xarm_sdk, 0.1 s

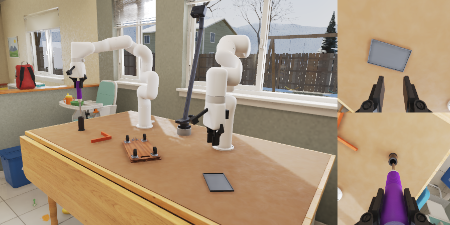R 437 -591 326, 2 1 -100, 42 -91 0, 31. L 468 481 192, 0 0 -100, -50 -86 0, 30. Camera 1305 929 500, -76 -62 -21, -64 77 2
right.set_servo_cartesian([436.7, -590.7, 326.0, 179.8, -1.4, 25.0])
right.set_gripper_position(296)
left.set_servo_cartesian([468.3, 481.1, 192.3, -180.0, -0.2, -30.1])
left.set_gripper_position(287)

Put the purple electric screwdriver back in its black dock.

right.set_servo_cartesian([437.9, -588.8, 316.0, 179.7, -1.4, 25.0])
right.set_gripper_position(0)
left.set_servo_cartesian([468.3, 481.0, 192.4, -180.0, -0.2, -30.2])
